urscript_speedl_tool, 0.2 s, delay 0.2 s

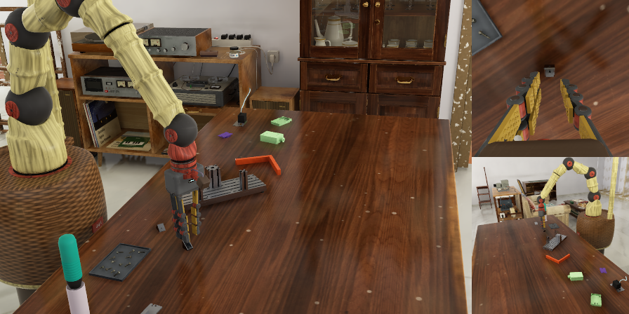R -154 748 1287, 0 100 0, 74 0 68, 30. Base. Camera 809, -2 39 92, 100 4 0

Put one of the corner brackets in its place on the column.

speedl(in_tool([-0.004, -0.006, 0.080, 0.00, 0.00, 0.09]), a=5)
rq_move(196)
set_base([0.000, 0.000, 0.00])
